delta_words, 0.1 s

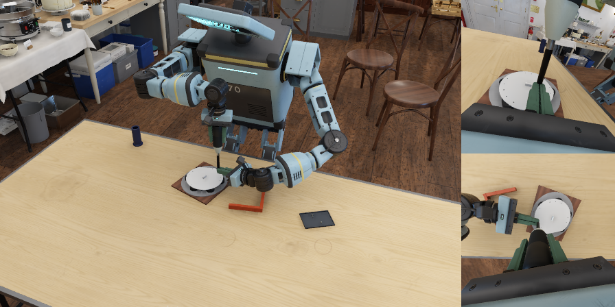R -52 857 1297, 0 100 1, -99 0 11, 38. L -43 1008 1293, -78 23 57, 59 1 81, 1. Base. Camera 1090, 0 58 81, 100 0 0

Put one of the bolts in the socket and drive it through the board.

R up 1 tipaway 0 close 18 L right 0 tipaway 0 open 15
